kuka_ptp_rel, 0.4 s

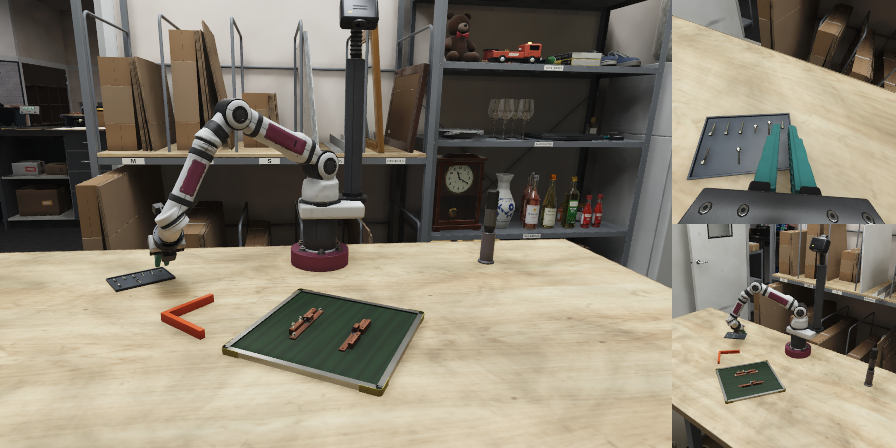R joints 56 57 94 -79 71 -53, 72 -430 799, -70 -30 -65, -39 92 0, 11. Camera 1264 -126 1212, -96 13 -25, 13 99 2

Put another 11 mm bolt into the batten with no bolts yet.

PTP_REL {A1 0.89, A2 0.35, A3 -0.22, A4 -0.54, A5 -0.54, A6 0.06}
